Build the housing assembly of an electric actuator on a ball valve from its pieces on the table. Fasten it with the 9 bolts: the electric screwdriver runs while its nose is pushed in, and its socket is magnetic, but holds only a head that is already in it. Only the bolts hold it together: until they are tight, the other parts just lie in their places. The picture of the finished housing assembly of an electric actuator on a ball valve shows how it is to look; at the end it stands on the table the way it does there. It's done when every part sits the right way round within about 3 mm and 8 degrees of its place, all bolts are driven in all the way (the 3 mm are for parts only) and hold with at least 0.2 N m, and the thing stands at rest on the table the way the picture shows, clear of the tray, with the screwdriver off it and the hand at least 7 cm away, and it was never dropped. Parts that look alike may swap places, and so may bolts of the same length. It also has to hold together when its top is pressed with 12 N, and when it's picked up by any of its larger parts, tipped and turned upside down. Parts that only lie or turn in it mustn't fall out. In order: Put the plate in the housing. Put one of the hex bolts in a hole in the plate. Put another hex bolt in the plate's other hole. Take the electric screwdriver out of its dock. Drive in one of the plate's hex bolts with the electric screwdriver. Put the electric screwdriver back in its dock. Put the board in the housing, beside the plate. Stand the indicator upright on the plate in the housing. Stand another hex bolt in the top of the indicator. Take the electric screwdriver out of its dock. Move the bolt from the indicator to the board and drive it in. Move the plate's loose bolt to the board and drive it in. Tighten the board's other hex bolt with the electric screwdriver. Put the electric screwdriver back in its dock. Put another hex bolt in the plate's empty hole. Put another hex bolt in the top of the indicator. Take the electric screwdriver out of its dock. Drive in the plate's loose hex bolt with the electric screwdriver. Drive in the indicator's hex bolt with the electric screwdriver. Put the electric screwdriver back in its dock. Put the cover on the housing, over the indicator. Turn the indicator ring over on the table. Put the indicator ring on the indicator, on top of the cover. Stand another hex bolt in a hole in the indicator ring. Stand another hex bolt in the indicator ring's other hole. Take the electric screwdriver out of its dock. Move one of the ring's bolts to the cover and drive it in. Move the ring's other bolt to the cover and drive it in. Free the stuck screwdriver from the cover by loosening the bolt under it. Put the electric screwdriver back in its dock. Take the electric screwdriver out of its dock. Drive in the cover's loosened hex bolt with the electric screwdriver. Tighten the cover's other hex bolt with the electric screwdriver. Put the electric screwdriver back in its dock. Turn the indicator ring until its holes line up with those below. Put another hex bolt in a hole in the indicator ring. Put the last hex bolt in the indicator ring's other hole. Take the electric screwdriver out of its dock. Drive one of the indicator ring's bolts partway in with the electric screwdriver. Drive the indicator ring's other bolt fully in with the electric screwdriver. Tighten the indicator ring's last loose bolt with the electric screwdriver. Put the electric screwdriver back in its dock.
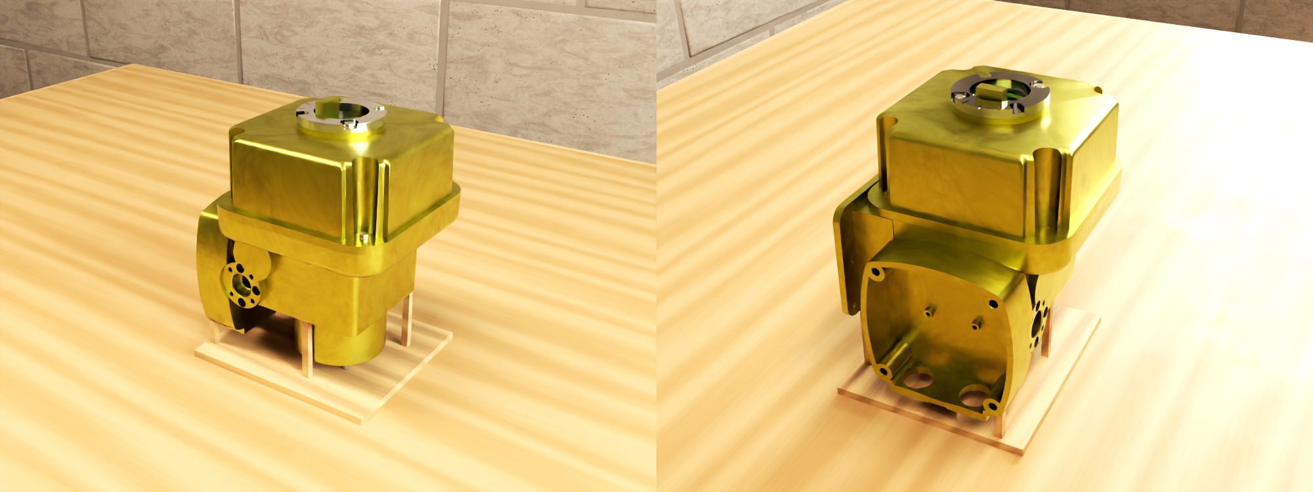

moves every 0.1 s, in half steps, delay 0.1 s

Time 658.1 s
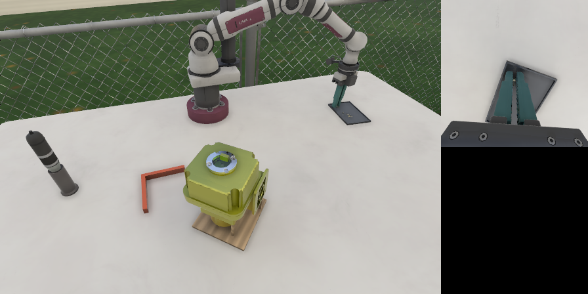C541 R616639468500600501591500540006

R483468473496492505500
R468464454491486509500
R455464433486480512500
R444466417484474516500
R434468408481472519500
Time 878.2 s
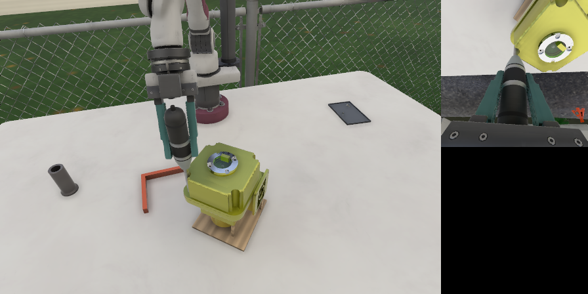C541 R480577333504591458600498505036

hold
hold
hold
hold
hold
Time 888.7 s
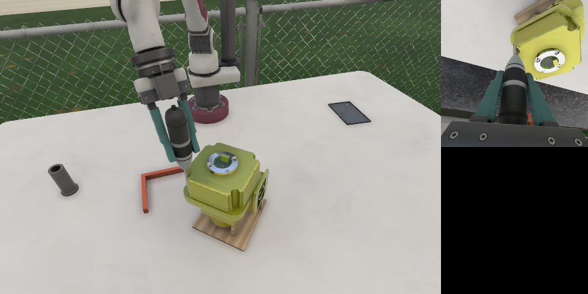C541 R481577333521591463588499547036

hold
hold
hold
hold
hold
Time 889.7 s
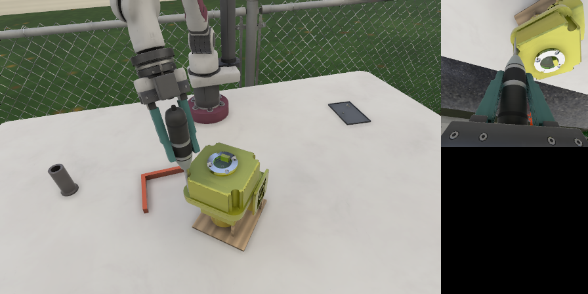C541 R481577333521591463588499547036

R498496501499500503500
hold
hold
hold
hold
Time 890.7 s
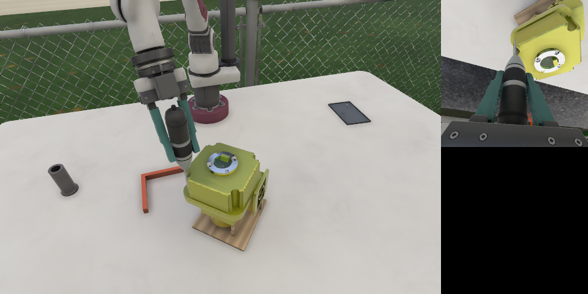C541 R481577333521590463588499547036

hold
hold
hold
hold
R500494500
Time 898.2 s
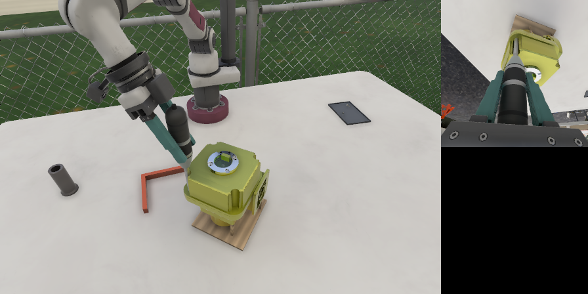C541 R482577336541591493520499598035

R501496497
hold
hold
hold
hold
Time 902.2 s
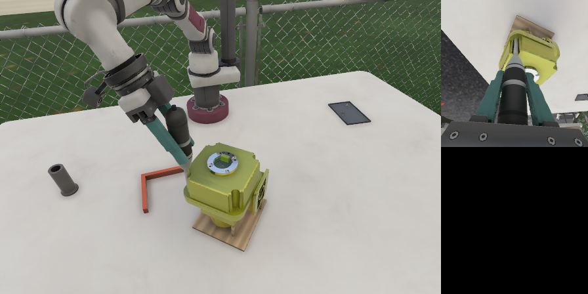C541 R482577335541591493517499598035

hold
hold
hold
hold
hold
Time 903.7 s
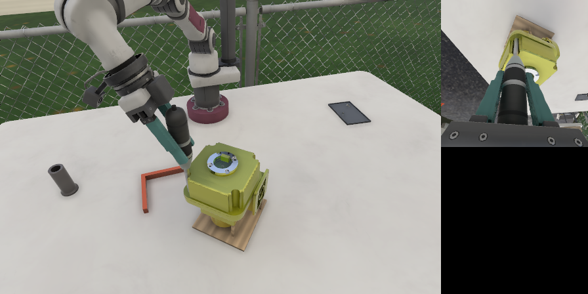C541 R482577335541591493517499598035

hold
hold
hold
hold
hold
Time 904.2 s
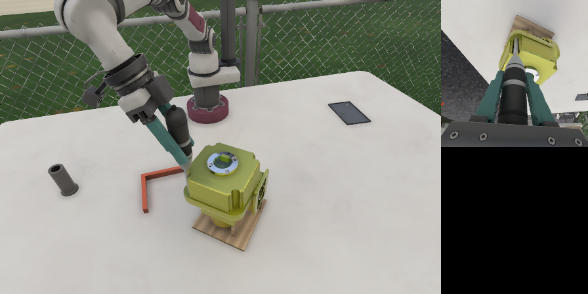C541 R482577335541591493517499598035

hold
hold
hold
hold
hold
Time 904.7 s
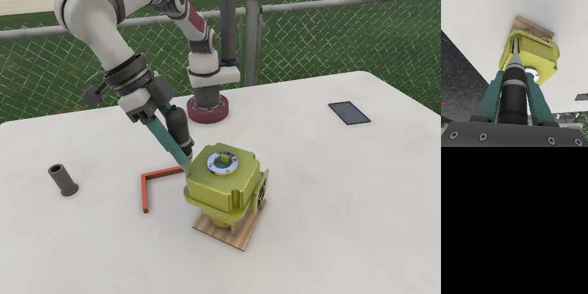C541 R482577335541591493517499598035

hold
hold
hold
hold
hold
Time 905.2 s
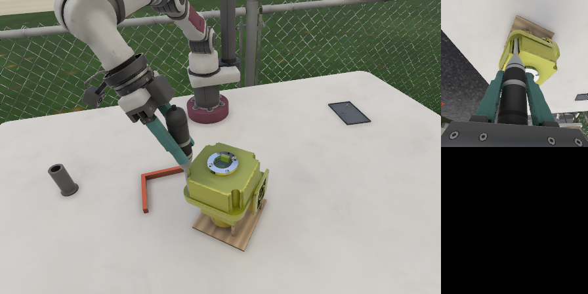C541 R482577335541591493517499598035

hold
hold
hold
hold
hold
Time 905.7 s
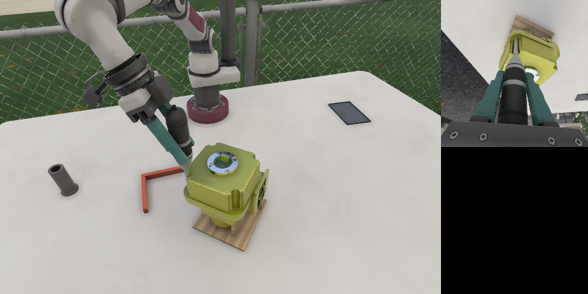C541 R482577335541591493518499598035

hold
hold
hold
hold
hold
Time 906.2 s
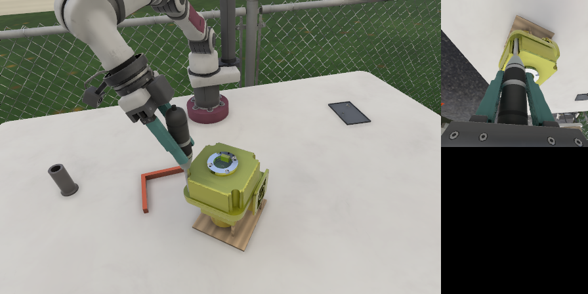C541 R482577335541591493517499598035

hold
hold
hold
hold
hold
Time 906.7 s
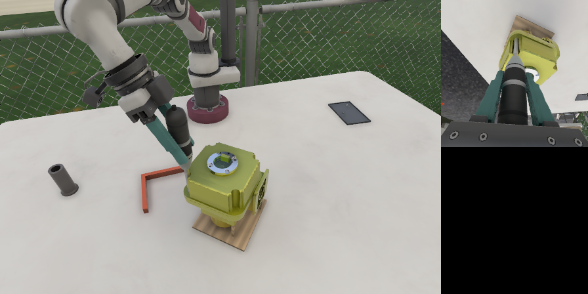C541 R482577335541591493518499598035

hold
hold
hold
hold
hold
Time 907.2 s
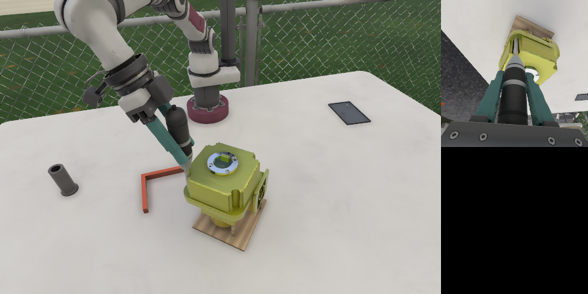C541 R482577335541591493517499598035

hold
hold
hold
hold
hold
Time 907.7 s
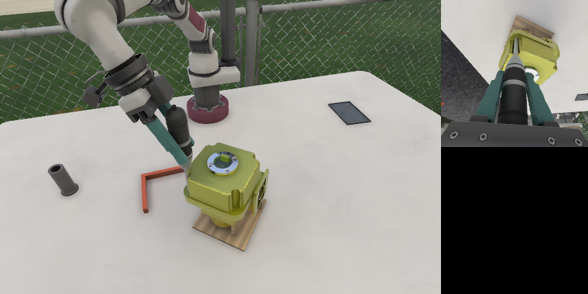C541 R482577335541591493518499598035

hold
hold
hold
hold
hold
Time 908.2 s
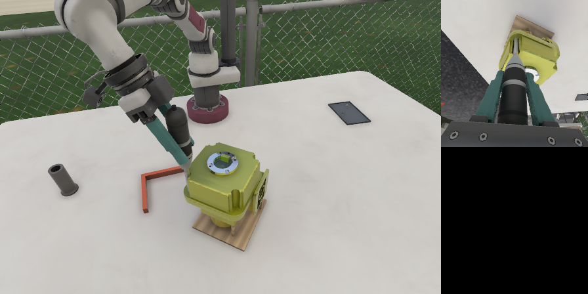C541 R482577335541591493517499598035

hold
hold
hold
hold
hold
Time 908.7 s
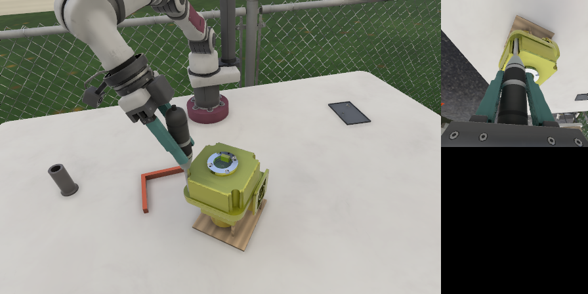C541 R482577335541591493517499598035

hold
hold
hold
hold
hold
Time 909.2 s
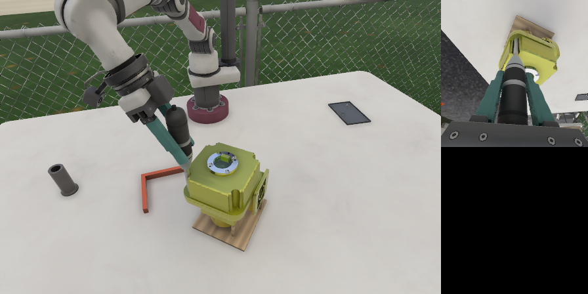C541 R482577335541591493518499598035

R496494500499498498500
R494494501500500496500
R493494499500500496500
R493494499500500496500
R493494499499500494500
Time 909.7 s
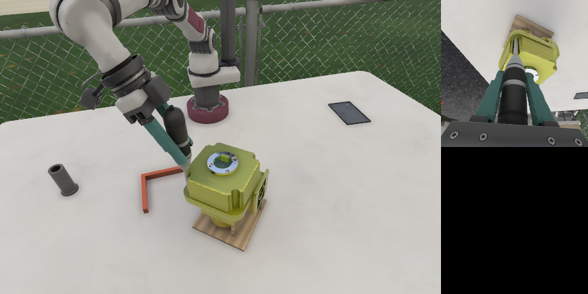C541 R481577335544590494517498599035

R493492499499500494500
hold
R495492498500502496500
hold
hold
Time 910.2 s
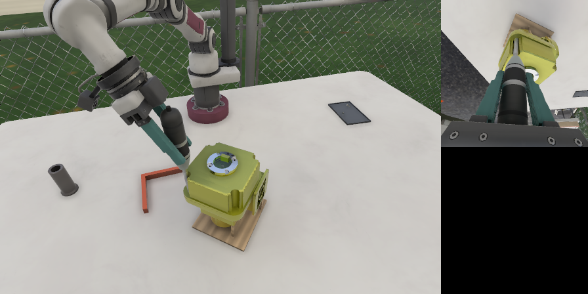C541 R481577335545589495517497599035

hold
hold
hold
hold
hold
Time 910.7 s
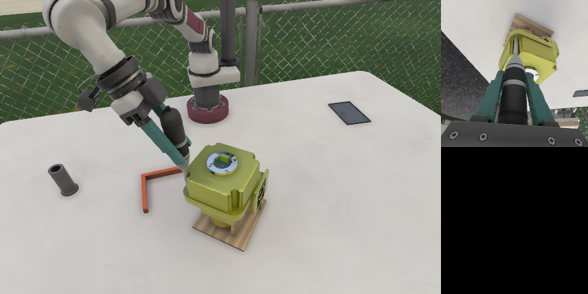C541 R481577335545589494517498599035

hold
hold
hold
hold
hold
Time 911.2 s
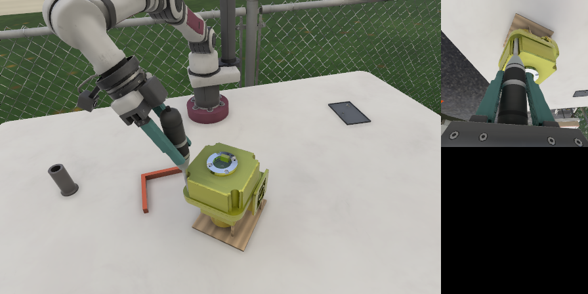C541 R481577335545589495517498599035

hold
hold
hold
hold
hold
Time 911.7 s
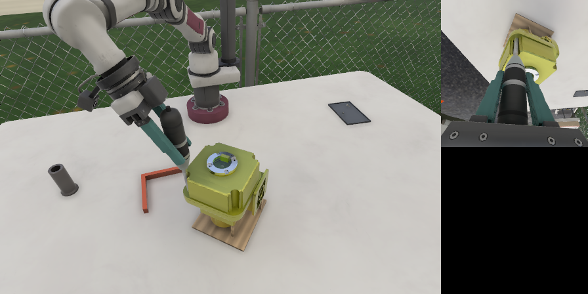C541 R481577335545589494517498599035

hold
hold
hold
hold
hold
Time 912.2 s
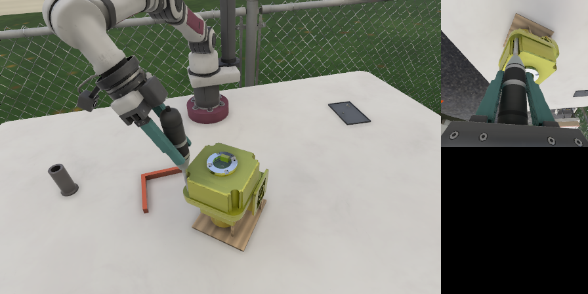C541 R481577335545589494517498599035

hold
hold
hold
hold
hold
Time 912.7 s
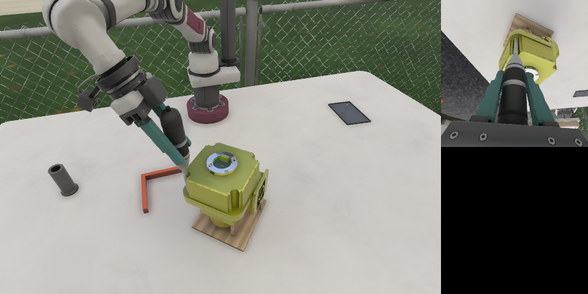C541 R481577335545589494517498599035

hold
hold
hold
hold
hold
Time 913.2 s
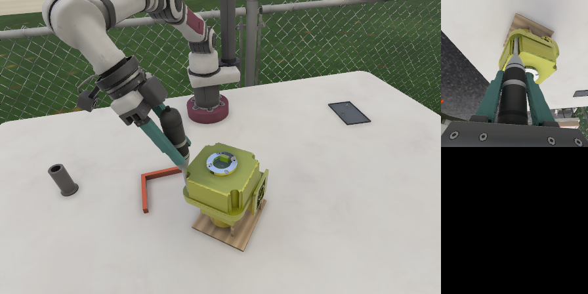C541 R481577335545589494517498599035

hold
hold
hold
hold
hold
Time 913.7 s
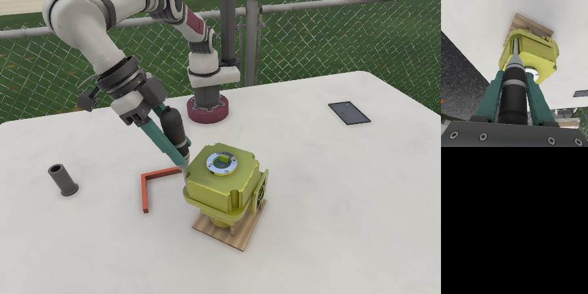C541 R481577335545589494517498599035

hold
hold
hold
hold
hold
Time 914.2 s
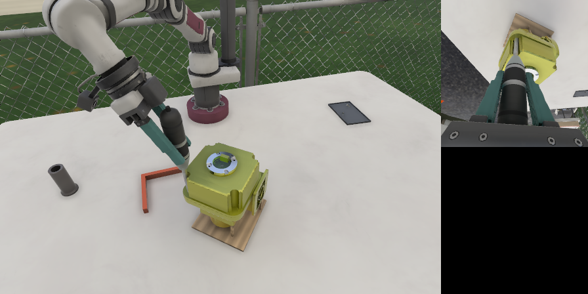C541 R481577335545589494517498599035

hold
hold
hold
hold
hold
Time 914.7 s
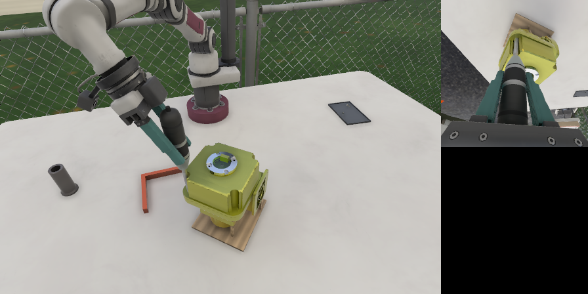C541 R481577335545589494517498599035

hold
hold
hold
hold
hold
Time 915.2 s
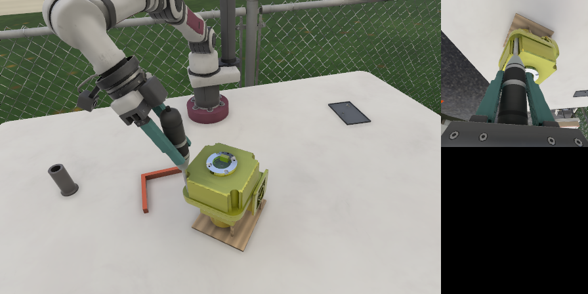C541 R481577335545589494517498599035

R500494500499500498500
hold
R503496501498500501500
R503496501
R503496501
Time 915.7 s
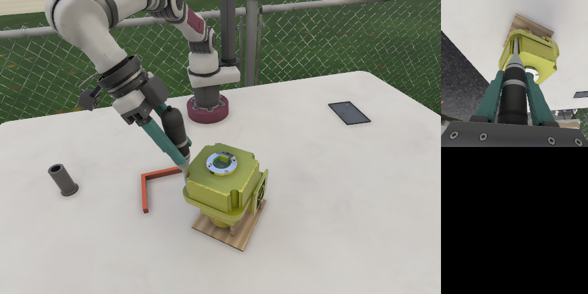C541 R481577335543590494517498599035

hold
R502496499499500498500
hold
R500496500
hold
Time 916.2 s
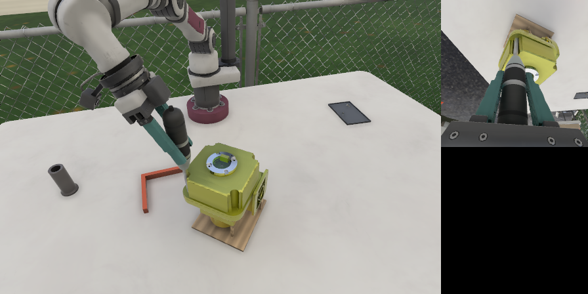C541 R481577335543590494517498599035

hold
hold
hold
hold
hold
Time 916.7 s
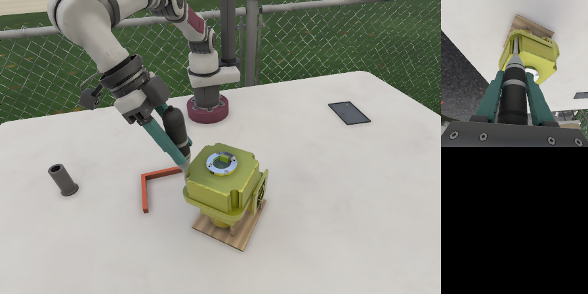C541 R481577335543590494517498599035

hold
hold
hold
hold
hold
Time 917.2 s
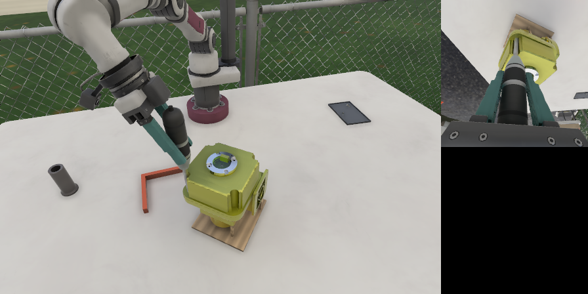C541 R481577335543590494517498599035

hold
hold
hold
hold
hold
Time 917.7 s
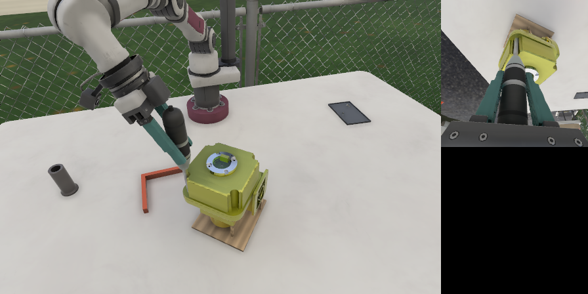C541 R481577335543590494517498599035

hold
hold
hold
hold
hold
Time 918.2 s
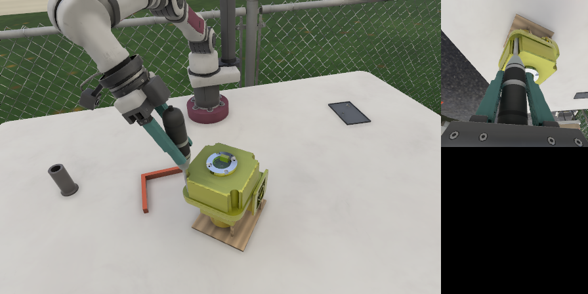C541 R481577335543590494517499599035

hold
hold
hold
hold
hold
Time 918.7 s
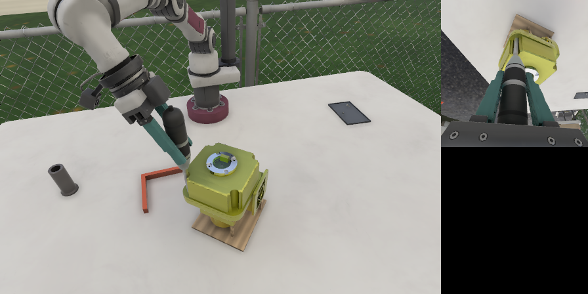C541 R481577335543590494517498599035

hold
hold
hold
hold
hold
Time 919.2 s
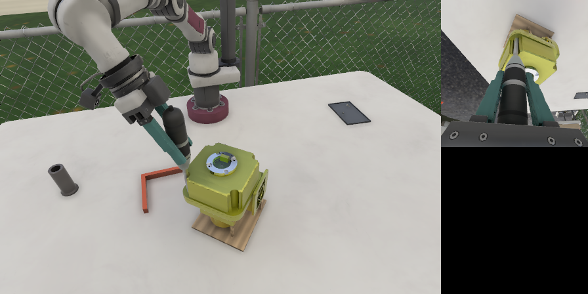C541 R481577335543590494517498599035

hold
hold
hold
hold
hold
